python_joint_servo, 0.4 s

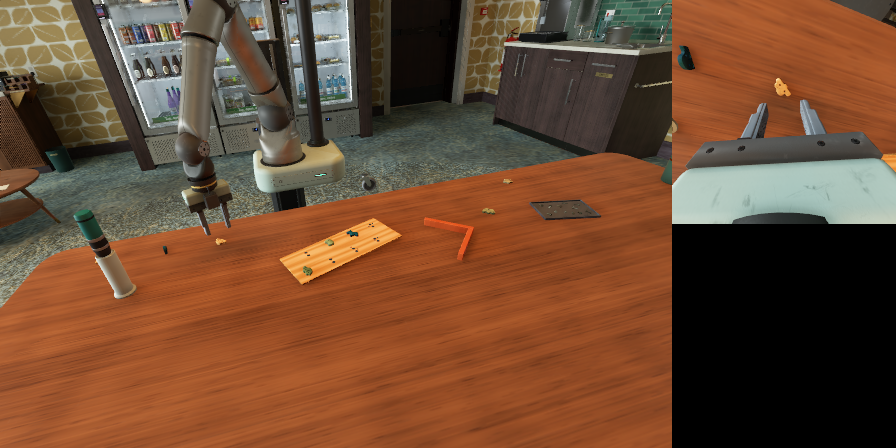R joints 29 27 -4 125 4 28 -58, 381 -221 60, 0 0 -100, -36 93 0, 46. Torso joints 474. Base. Camera 1217 -42 522, -84 15 -53, 23 97 -8
arm.servo_j([0.511, 0.472, -0.073, 2.189, 0.072, 0.483, -1.008])
arm.gripper.move(0.046)
torso.move(0.474)
base.move(0.000, 0.000, 0.000)

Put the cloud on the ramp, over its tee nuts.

arm.servo_j([0.378, 0.515, -0.250, 2.210, 0.289, 0.446, -0.557])
